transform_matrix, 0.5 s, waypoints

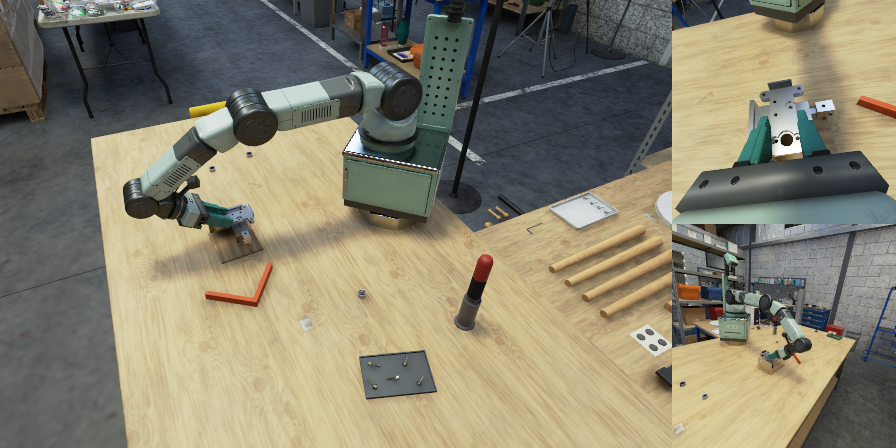R 290 -397 89, -60 55 -58, 68 73 0, 37. Camera 1030 166 841, -71 -24 -66, -32 95 1
matrix: -0.426 0.679 -0.598 0.290 0.394 0.734 0.553 -0.397 0.815 0.000 -0.580 0.089; gripper: 0.037

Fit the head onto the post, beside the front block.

matrix: -0.424 0.679 -0.599 0.291 0.392 0.734 0.555 -0.399 0.816 0.001 -0.578 0.077; gripper: 0.027
